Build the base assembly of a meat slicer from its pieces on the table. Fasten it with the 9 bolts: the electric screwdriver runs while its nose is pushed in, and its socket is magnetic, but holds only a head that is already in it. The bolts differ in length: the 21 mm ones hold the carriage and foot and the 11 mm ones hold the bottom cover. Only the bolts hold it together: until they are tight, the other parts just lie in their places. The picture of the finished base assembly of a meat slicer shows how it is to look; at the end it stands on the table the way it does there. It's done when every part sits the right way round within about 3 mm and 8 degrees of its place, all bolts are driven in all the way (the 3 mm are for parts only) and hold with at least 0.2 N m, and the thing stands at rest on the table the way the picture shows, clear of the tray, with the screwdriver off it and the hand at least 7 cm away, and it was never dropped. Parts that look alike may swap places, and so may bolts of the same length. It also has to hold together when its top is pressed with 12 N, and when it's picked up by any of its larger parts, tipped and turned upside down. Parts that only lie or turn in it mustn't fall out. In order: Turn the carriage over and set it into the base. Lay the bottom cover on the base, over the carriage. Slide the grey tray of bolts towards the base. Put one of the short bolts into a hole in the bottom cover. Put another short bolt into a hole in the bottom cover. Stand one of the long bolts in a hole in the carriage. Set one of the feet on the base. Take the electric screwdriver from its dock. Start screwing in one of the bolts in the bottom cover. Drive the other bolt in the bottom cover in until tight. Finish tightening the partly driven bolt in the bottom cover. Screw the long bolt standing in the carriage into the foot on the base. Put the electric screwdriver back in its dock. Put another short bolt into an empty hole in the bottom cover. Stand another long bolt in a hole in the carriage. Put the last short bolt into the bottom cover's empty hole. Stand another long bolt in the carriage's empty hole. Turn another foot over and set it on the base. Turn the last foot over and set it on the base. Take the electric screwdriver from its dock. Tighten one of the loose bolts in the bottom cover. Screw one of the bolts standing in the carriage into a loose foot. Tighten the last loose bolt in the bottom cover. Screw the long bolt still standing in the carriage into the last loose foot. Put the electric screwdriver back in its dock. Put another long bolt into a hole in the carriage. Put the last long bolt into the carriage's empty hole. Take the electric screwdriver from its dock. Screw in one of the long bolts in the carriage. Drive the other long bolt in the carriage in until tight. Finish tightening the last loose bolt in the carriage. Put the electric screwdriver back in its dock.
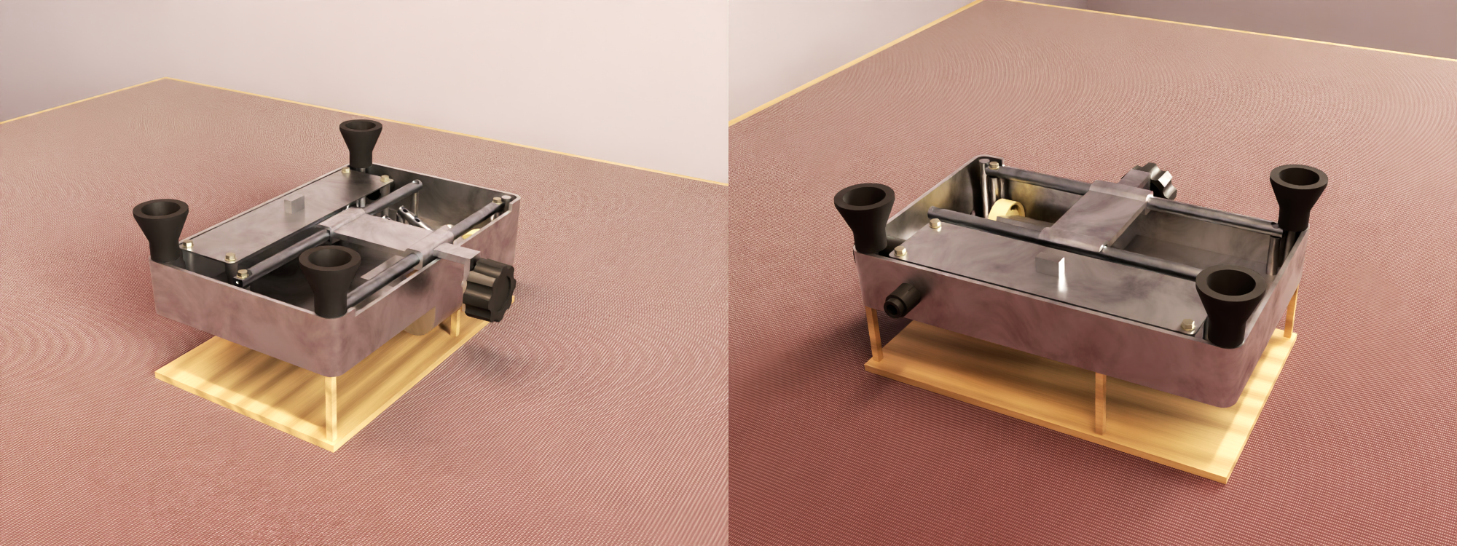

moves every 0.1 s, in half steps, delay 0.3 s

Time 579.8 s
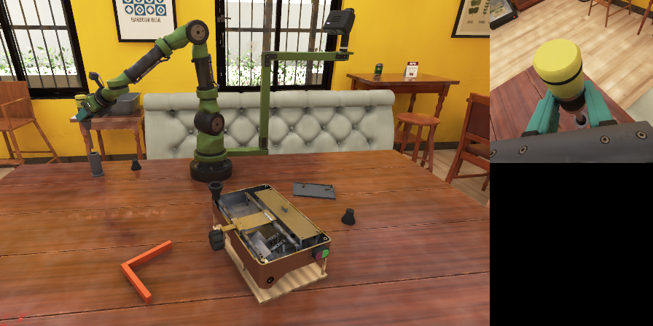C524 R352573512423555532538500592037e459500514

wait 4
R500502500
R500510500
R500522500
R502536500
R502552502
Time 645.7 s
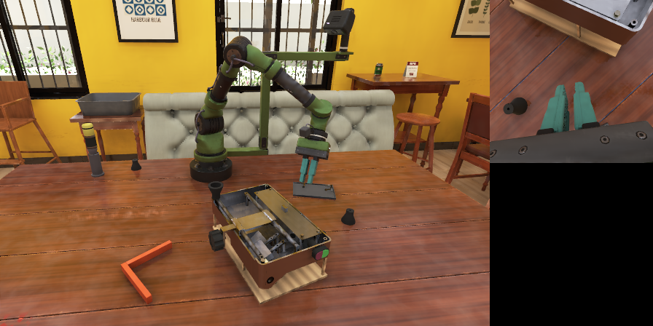C524 R548606452481589459410501544013e495513483

R524530605532498486500
R520528594530498488500
R517524578526498489500
R513518555519498492500
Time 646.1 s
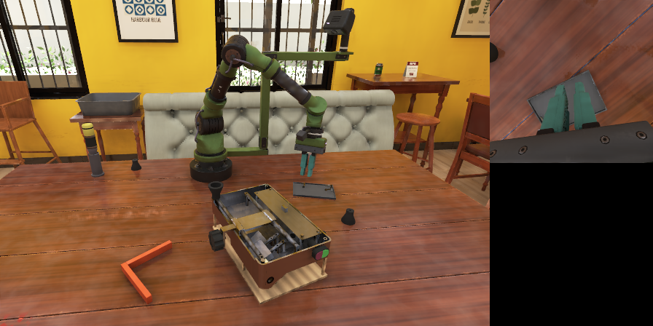C524 R554612476493598483409501542013e493513483

R508510531511500496500
R503504514e500506490
R500502502
hold
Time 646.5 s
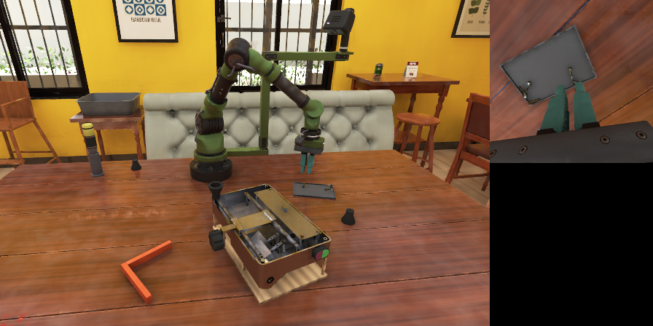C524 R557617491499600499408500540013e494515480

hold
hold
hold
hold
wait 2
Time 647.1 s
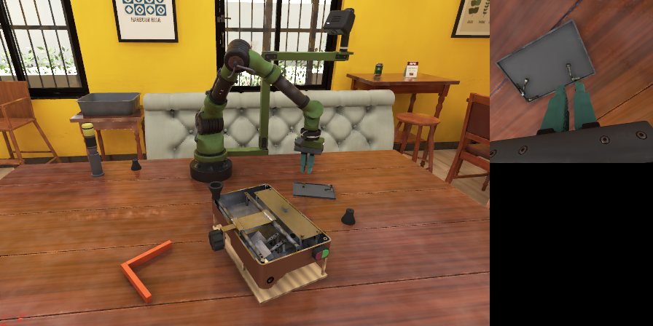C524 R557617492500600500409500541013e495516479

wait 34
R499504496500498500500
R497508493
R493518487
R492526481500498500500
R490530478
R489532476500498500500
R492530479
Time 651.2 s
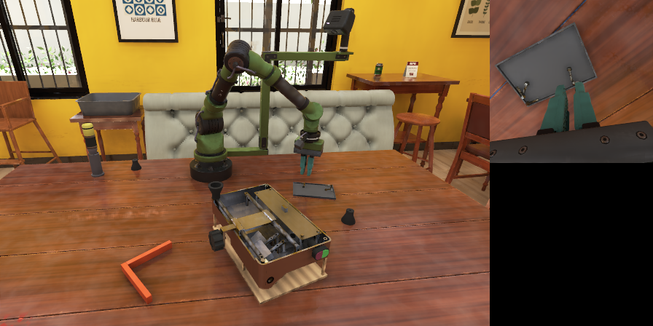C524 R556619490500600500408500540013e495516477

R493526485498498500500
R497522493
R499518496
R500514500
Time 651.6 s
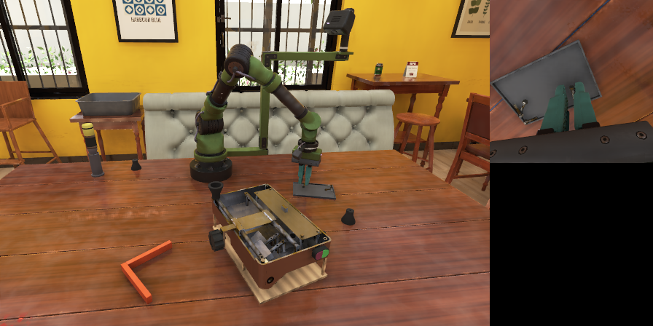C524 R554626485500600500408500539013e496519474

R500508500
R500504500
hold
hold
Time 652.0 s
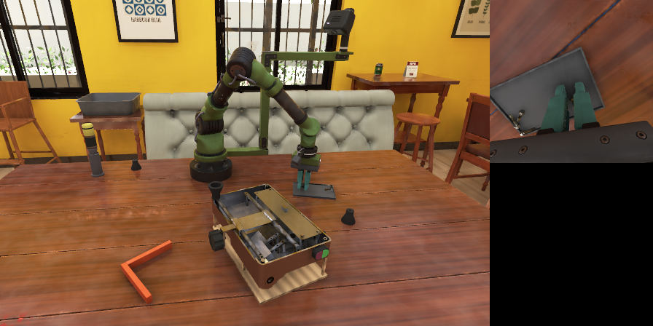C524 R554630484500600500407500538013e497521473

R500500500500500500487
hold
hold
hold
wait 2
